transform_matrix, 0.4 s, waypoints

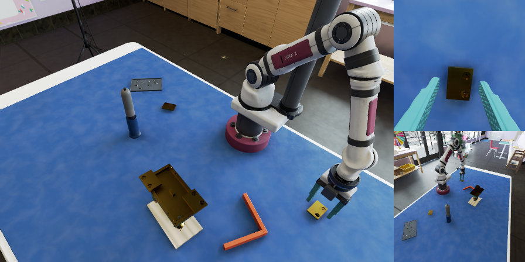R 106 338 28, 0 1 -100, 15 99 1, 59. Camera 628 296 724, -51 -46 -73, -68 73 2
matrix: -0.989 0.148 0.000 0.106 0.148 0.989 0.007 0.338 0.001 0.007 -1.000 0.028; gripper: 0.059

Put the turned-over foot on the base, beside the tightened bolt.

matrix: -0.989 0.148 0.001 0.108 0.148 0.989 0.008 0.338 0.000 0.008 -1.000 0.015; gripper: 0.050
